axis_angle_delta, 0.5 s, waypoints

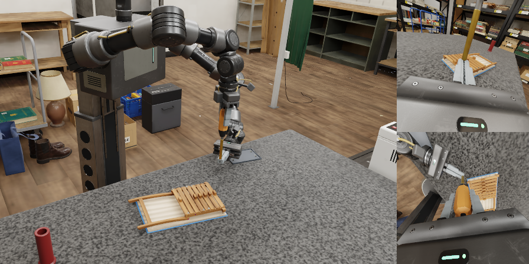R 541 -38 276, -2 -3 -100, 78 -62 0, 31. L 539 -31 103, 17 -99 0, -99 -17 0, 1. Base. Camera 1051 -1158 829, -43 79 -44, 86 50 5

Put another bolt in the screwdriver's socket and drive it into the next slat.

right position: 0.0 0.0 0.3; rotation: 0.24 0.91 0.34 0.1; gripper: 0.0
left position: -0.1 0.2 0.0; rotation: -0.98 -0.18 -0.08 0.4; gripper: 1.2
base: 0.0 0.0 0.0
